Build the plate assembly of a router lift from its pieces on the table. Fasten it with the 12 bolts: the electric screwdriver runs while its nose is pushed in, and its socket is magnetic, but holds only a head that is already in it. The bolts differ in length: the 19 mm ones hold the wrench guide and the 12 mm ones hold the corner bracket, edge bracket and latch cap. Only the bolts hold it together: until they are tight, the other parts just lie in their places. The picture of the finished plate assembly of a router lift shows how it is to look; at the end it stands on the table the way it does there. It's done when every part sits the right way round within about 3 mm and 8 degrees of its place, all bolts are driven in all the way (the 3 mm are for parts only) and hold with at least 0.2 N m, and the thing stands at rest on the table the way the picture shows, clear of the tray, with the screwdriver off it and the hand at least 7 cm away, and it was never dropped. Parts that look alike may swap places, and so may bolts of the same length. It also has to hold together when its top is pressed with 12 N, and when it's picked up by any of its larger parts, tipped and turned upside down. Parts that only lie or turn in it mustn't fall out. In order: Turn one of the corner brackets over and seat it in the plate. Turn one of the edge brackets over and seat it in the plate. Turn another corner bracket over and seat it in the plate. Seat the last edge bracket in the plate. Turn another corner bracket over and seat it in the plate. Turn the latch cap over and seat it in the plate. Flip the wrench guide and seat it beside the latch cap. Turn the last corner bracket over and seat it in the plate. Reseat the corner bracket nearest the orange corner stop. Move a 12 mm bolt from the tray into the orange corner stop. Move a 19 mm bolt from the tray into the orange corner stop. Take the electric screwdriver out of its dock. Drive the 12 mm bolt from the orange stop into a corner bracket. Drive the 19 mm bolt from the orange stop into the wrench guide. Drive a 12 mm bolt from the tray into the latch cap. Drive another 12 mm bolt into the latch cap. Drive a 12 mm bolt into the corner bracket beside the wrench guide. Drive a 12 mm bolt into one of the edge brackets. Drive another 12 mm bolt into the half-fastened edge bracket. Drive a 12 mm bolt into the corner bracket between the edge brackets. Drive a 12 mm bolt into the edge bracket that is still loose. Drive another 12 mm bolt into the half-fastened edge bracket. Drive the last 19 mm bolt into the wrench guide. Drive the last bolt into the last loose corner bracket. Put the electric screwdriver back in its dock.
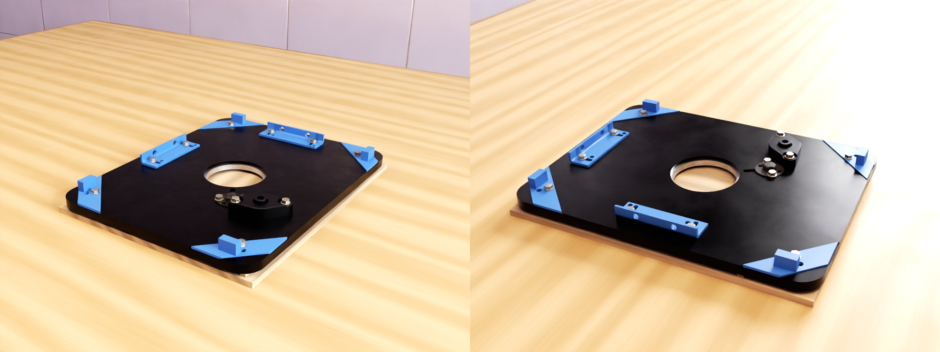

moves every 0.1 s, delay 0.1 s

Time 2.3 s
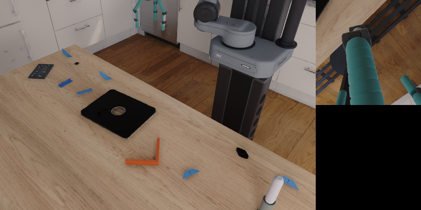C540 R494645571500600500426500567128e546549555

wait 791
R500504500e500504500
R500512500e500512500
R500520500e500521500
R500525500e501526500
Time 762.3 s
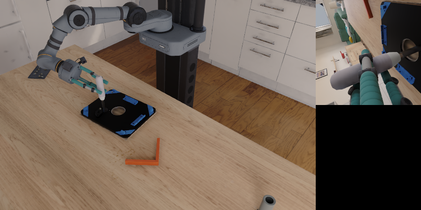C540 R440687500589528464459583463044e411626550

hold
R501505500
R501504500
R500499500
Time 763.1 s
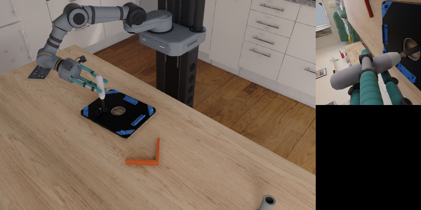C540 R440685500589529464458583463044e411623550

R485467519500500508500
R479467524500499511500
R476470528501498512500
R472476533501498514500
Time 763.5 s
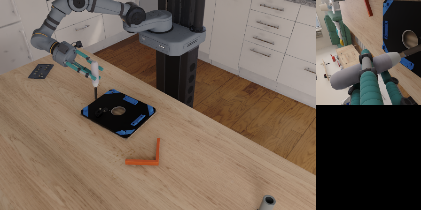C540 R432670510583543464445576464044e414603561

R470484537502498516500
R467492539502497517500
R465498540503497517500
R463500542504496517500
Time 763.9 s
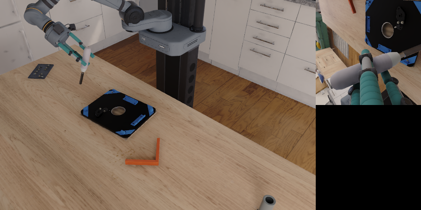C540 R419664525571563468430561464044e416593572

R463499542505496517500
R464499542506495517500
R465501541506495517500
R464502541507494517500
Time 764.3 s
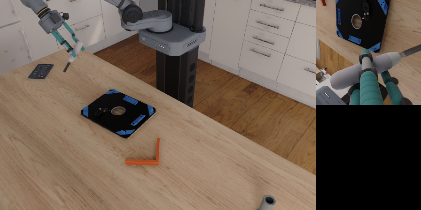C540 R406664541557579476419547464044e417589578

R463501541507494516500
R464501542508494516500
R464501543509494515500
R466504541509494514500
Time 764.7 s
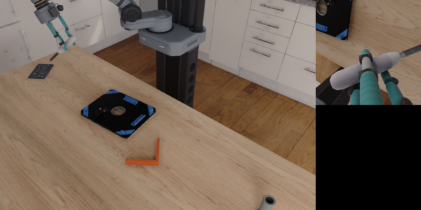C540 R388664562535593491413529461044e418586585

R468509537509494513500
R471518533509495511500e499500500
R475526527508496509500
R480537521506497507500
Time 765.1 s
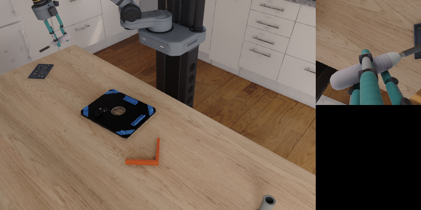C540 R376668576520598504412520457044e418586586

R484545518505497506500
R486548516505497505500
R486548513505497505500
R488547512504498504500
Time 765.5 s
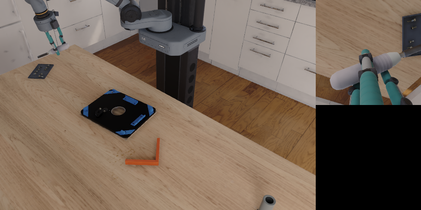C540 R368689585511598514413517454044e412593585

R490546512503498504500
R492539510502498504500
R495529506502499503500
R498518502
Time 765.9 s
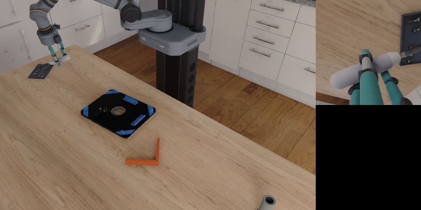C540 R364707590506598519413514453044e406601585

R499510501
hold
hold
hold
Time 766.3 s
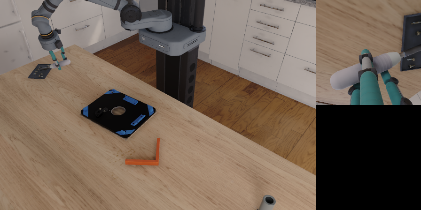C540 R363711591505598520413514453044e405602585

hold
R500500499
hold
hold
hold
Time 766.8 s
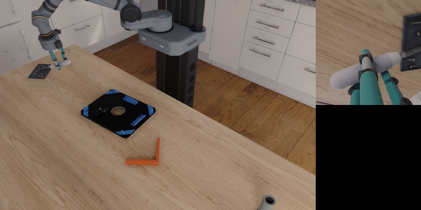C540 R363711590505598520413514453044e405603584

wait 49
R499500500
R497502501500499500500
R495503501
R495503501
R498504501
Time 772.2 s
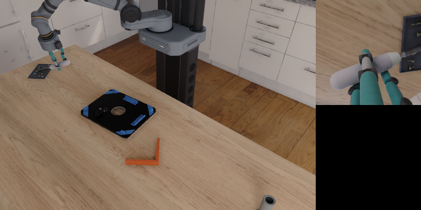C540 R362712591505598520414515452044e404604585

R500503501
R500502501
hold
hold
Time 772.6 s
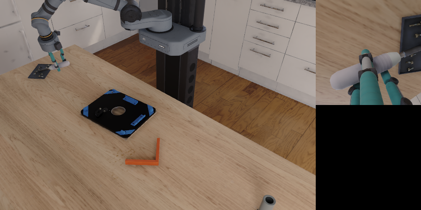C540 R361714591504598520413513452044e404605585

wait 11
R501500500500499499500
R500498503500497499500
R498495505500495499500
R496496505
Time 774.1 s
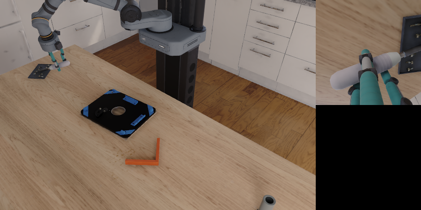C540 R361713592504598520416514448044e404604585

R497498502500499500500
R497499500
R495499499
R494499500
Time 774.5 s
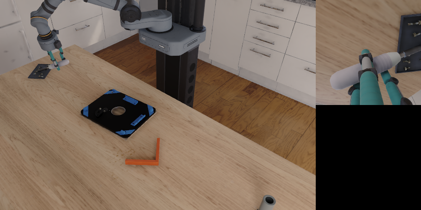C540 R359713593504598520416515448044e403605586

R495499500
R495499500
R495499500
R496499500
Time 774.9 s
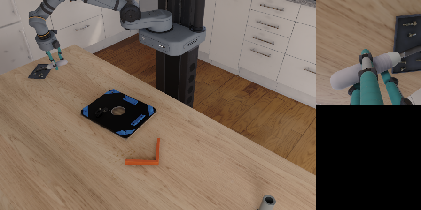C540 R357713593504598520416515448044e402607586

R496499500
hold
R500500500
R500502500
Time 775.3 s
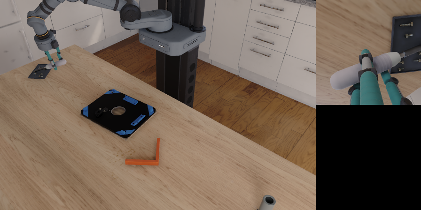C540 R356713593504598520416515448044e402608586

R500502500
hold
hold
hold
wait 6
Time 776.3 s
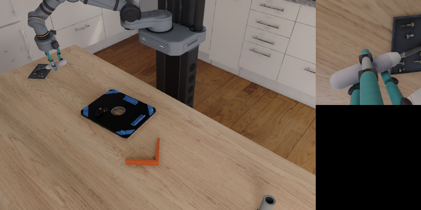C540 R356713593504598520416514448044e402608586

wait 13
R499500500
R497501500
R496502500
R495503501
R494503501
hold
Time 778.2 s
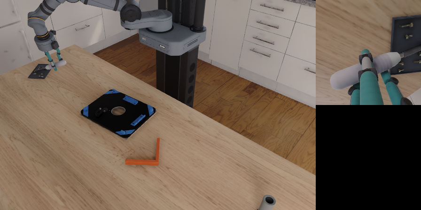C540 R355714593504598520416514448044e401609586

hold
hold
R499501501
R501500501
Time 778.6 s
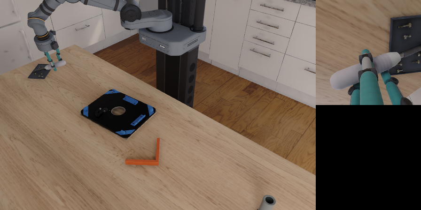C540 R355714593503598520416514448044e401609586

R501500501
R501499500
hold
hold
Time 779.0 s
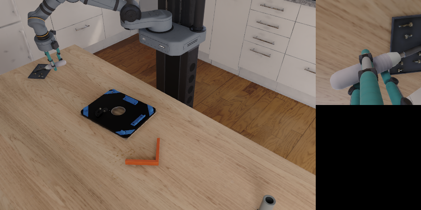C540 R356714593504598520416514448044e401609586

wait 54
R500499500
R501498500
R503495499
R505490498
